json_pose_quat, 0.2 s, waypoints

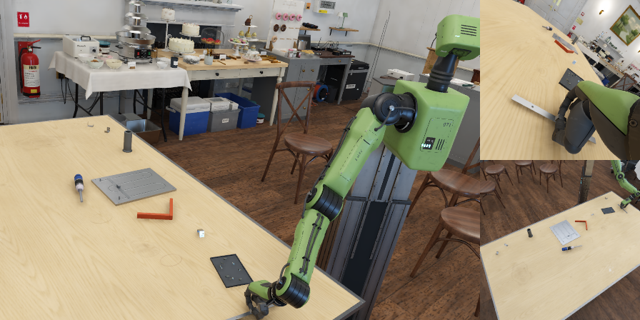R 323 -511 762, -11 -4 -99, -94 -34 11, 0, tips 18 36 106, 20 54 108, 6 45 63, -10 42 56. Base. Camera 1252 -797 1657, -90 17 -40, 12 98 15
{"arm": {"position": [0.323, -0.511, 0.762], "rotation": [0.047, 0.817, -0.574, -0.032], "gripper": 0.000, "thumb": [0.018, 0.036, 0.106], "index": [0.020, 0.054, 0.108], "middle": [0.006, 0.045, 0.063], "ring": [-0.010, 0.042, 0.056]}, "base": [0.000, 0.000, 0.000]}

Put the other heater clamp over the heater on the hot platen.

{"arm": {"position": [0.323, -0.511, 0.774], "rotation": [0.053, 0.816, -0.574, -0.033], "thumb": [0.019, 0.042, 0.103], "index": [0.021, 0.047, 0.104], "middle": [0.006, 0.045, 0.062]}, "base": [0.000, 0.000, -0.001]}
